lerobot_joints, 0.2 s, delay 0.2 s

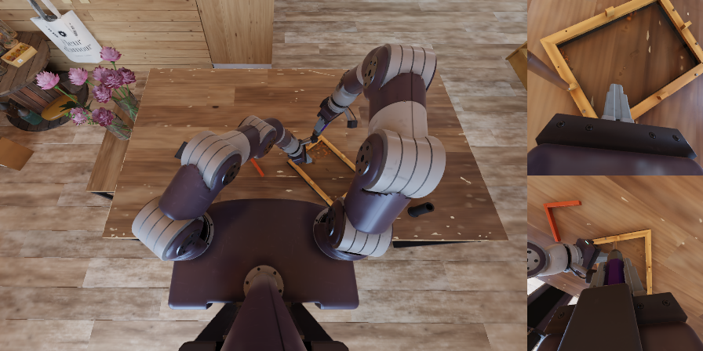R joints 10 28 44 72 15 38 -61, 489 -231 226, 3 16 -99, 63 -77 -10, 31. L joints -36 69 41 40 77 29 56, 423 -208 50, 0 -58 -82, -100 1 0, 0. Torso joints 821. Base. Head 0 68. Camera 1 -3 912, 37 0 -93, 0 -100 0
{"right_j1.pos": 10.1, "right_j2.pos": 27.6, "right_j3.pos": 43.6, "right_j4.pos": 71.7, "right_j5.pos": 14.9, "right_j6.pos": 37.7, "right_j7.pos": -61.3, "right_grip.pos": 33, "left_j1.pos": -36.4, "left_j2.pos": 69.5, "left_j3.pos": 40.9, "left_j4.pos": 40.2, "left_j5.pos": 77.3, "left_j6.pos": 28.5, "left_j7.pos": 55.8, "left_grip.pos": 0, "t1.pos": 821.1, "forward.pos": 0.0, "left.pos": 0.0, "turn_left.pos": 0.0, "pan.pos": -0.1, "tilt.pos": 67.9}

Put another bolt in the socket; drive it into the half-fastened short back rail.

{"right_j1.pos": 7.3, "right_j2.pos": 38.9, "right_j3.pos": 36.0, "right_j4.pos": 61.7, "right_j5.pos": 2.2, "right_j6.pos": 42.8, "right_j7.pos": -40.0, "right_grip.pos": 0, "left_j1.pos": -36.8, "left_j2.pos": 75.9, "left_j3.pos": 36.4, "left_j4.pos": 37.3, "left_j5.pos": 75.6, "left_j6.pos": 28.3, "left_j7.pos": 58.3, "left_grip.pos": 0, "t1.pos": 821.3, "forward.pos": 0.0, "left.pos": 0.0, "turn_left.pos": 0.0, "pan.pos": 0.0, "tilt.pos": 67.9}
